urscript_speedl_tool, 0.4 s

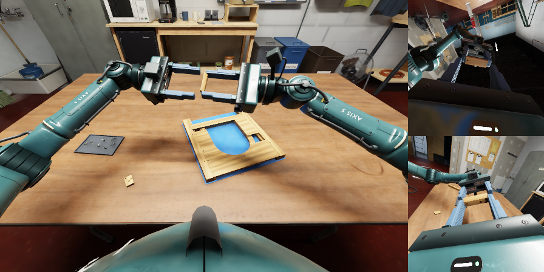R 12 173 369, -98 0 22, 19 -49 85, 52. L -29 173 376, 98 1 -21, 18 -50 85, 64. Base. Head 0 44. Camera 433, 0 69 72, 100 0 0

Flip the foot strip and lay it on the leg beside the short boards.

speedl(in_tool([0.000, 0.000, 0.000, 0.00, 0.00, 0.00]), a=5) # right
rq_move(140) # right
speedl(in_tool([-0.001, 0.003, 0.037, 0.00, 0.00, 0.00]), a=5) # left
rq_move(116) # left
set_base([0.000, 0.000, 0.000])
set_head([0.00, 0.00])
